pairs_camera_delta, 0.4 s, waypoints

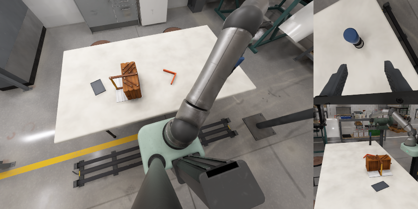R 554 -353 698, 33 44 84, -14 90 -41, 62. Base. Camera 803, 0 -40 -91

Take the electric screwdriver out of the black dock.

position x=+84 y=-7 z=+36 rotation rx=+0.4 ry=-13.5 rz=-19.2 | base forward=+0 left=+0 turn_left=+0.0
